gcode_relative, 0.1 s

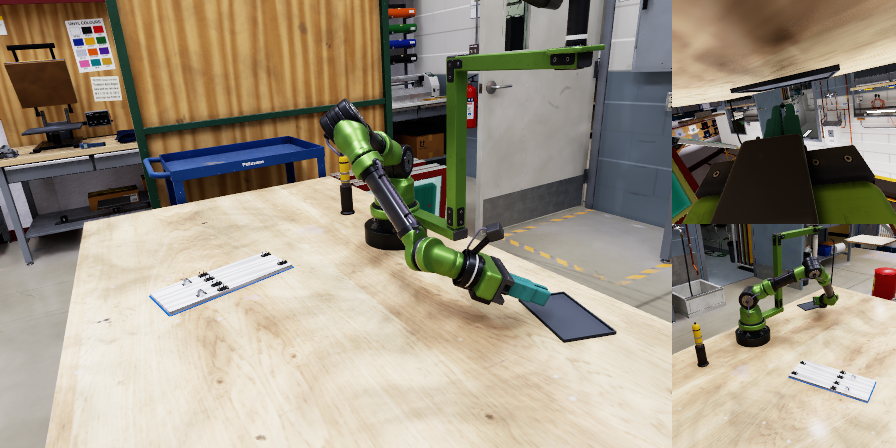R 9 492 52, -80 45 -40, -49 -87 0, 6. Camera 621 1013 473, -38 -86 -33, -90 43 -8

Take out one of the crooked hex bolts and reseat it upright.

G91 G1 X21.0 Y-8.2 Z0.6 A-1.3 B-2.1 C-4.3 S0.1
